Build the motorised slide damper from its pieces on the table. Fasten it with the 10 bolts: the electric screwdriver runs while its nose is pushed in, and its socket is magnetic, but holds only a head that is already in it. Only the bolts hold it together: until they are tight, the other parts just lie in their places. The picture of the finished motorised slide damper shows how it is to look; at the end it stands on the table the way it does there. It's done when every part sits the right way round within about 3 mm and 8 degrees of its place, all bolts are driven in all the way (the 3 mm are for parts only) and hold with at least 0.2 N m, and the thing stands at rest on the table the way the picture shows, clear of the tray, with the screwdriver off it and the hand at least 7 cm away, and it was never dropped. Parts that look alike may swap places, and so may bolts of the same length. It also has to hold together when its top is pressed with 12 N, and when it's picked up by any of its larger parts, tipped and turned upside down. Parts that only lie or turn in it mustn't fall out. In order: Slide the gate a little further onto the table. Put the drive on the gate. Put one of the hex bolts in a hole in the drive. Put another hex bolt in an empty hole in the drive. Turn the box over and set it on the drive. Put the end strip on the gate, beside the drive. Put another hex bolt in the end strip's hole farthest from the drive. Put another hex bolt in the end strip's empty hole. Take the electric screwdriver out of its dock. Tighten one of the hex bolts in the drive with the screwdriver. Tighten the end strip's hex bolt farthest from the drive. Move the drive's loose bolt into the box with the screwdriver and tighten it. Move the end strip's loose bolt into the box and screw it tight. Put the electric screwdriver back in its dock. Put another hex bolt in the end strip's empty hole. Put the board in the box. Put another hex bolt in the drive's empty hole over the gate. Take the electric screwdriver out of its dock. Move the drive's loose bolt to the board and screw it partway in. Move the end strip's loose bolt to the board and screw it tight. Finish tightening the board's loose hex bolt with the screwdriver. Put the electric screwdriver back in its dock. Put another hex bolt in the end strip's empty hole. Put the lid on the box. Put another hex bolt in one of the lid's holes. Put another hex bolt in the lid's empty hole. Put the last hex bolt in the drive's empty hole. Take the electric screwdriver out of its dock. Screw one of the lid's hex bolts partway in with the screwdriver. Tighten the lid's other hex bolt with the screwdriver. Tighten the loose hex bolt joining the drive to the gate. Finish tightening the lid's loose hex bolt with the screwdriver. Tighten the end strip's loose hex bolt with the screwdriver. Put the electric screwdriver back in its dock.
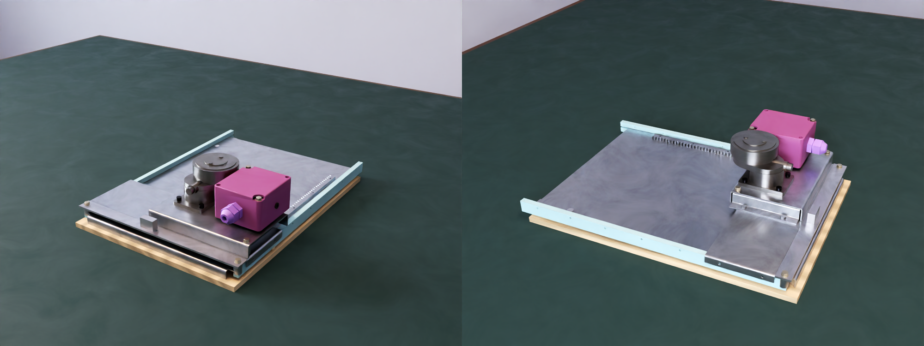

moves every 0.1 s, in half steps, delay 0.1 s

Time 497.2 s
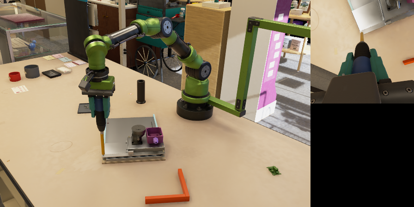C525 R457616470500600501600500493032e504556531

hold
hold
hold
hold
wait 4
R500506500
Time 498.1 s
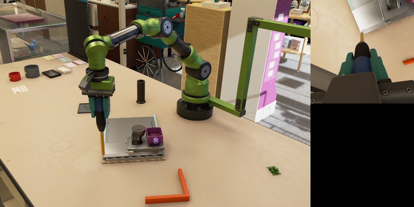C525 R457616470500600501600500493032e504556531

R500508500
R500510500
R500512500
R500512500
hold
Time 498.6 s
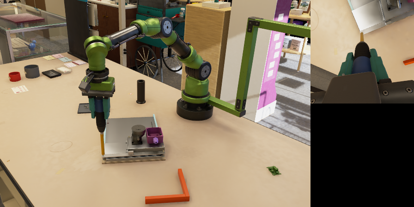C525 R457616470500600501600500493032e504556531

hold
R500508500
hold
hold
hold
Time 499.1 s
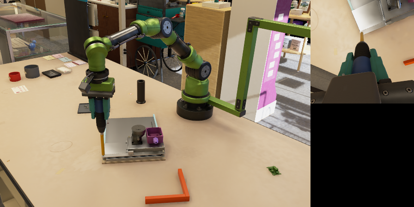C525 R457617470500600501600500493032e504556531

hold
hold
hold
R501508502
hold
